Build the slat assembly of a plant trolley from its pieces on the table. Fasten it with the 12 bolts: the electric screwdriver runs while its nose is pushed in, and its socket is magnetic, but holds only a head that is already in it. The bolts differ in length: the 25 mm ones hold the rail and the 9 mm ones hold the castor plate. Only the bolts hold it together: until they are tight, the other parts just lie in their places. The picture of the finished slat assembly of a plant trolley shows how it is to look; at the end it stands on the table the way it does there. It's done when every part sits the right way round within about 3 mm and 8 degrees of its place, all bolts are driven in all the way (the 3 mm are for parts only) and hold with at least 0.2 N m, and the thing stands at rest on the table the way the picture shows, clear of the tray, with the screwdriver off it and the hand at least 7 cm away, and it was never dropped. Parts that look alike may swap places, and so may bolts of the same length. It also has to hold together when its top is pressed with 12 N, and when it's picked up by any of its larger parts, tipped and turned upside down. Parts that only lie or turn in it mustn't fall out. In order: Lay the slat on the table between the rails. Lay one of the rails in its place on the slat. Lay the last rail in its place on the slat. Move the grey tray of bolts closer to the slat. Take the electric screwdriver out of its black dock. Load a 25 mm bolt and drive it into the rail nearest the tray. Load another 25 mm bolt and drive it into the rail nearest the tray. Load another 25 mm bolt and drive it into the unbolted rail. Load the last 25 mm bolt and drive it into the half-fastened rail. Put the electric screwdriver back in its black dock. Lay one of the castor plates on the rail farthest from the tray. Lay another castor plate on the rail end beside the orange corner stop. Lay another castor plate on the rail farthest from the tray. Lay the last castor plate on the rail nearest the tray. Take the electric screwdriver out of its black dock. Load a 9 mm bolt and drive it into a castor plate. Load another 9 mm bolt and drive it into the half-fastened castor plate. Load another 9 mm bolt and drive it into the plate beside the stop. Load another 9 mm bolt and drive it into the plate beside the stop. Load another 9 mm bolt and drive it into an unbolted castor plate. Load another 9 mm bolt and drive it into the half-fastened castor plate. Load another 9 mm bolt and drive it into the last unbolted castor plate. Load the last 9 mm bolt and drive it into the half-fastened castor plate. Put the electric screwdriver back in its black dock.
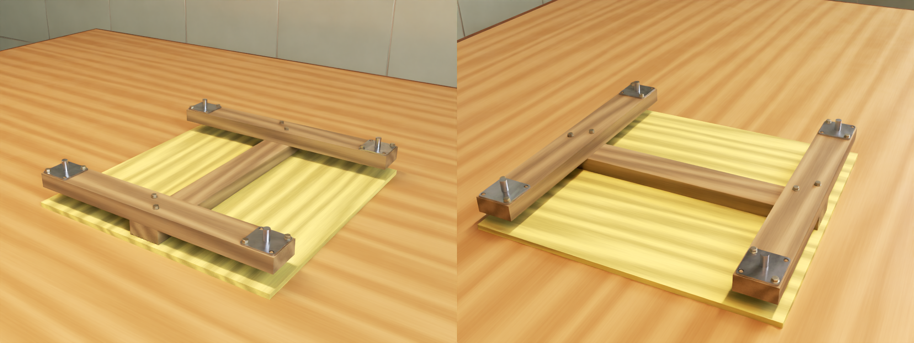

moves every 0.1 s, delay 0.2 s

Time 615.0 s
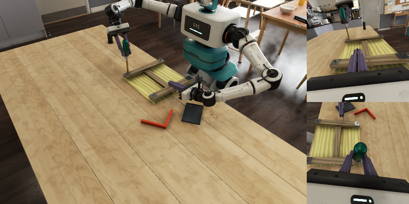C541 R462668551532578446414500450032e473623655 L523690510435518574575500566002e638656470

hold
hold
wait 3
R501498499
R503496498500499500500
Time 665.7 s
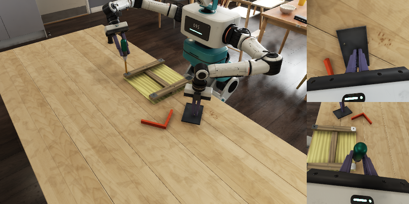C541 R461663542532578446414500449032e472620645 L554711467500600500596500471006e629634467

hold
hold
hold
hold
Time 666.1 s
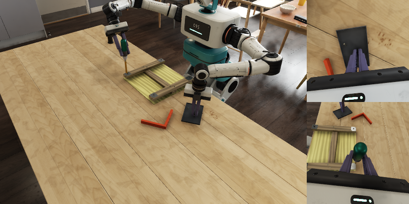C541 R461663542532578446414500449032e472620645 L554711467500600500596500471006e629634467

hold
hold
hold
hold
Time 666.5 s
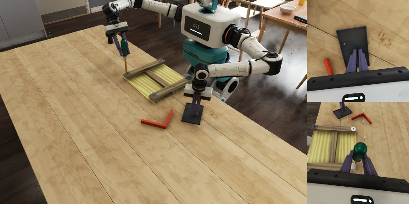C541 R461663542532578446414500449032e472620645 L554711467500600500596500471006e629634467

hold
hold
hold
hold
